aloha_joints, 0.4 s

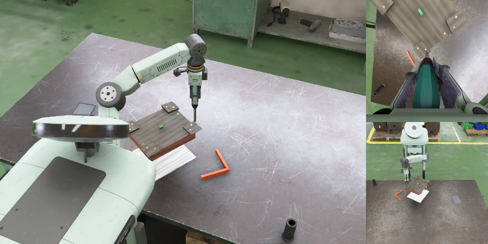R joints -34 122 81 74 60 106 -157, 752 -85 342, -1 0 -100, 94 35 -1, 27. Torso joints 617. Base. Camera -470 -560 1448, 67 29 -69, 39 -92 -1
[-0.599, 2.128, 1.408, 1.290, 1.054, 1.855, -2.742, 0.22, 0.617, 0.000, 0.000, 0.000]

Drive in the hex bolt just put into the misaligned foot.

[-0.639, 2.115, 1.476, 1.111, 1.110, 1.877, -2.682, 0.00, 0.617, 0.000, 0.000, 0.000]
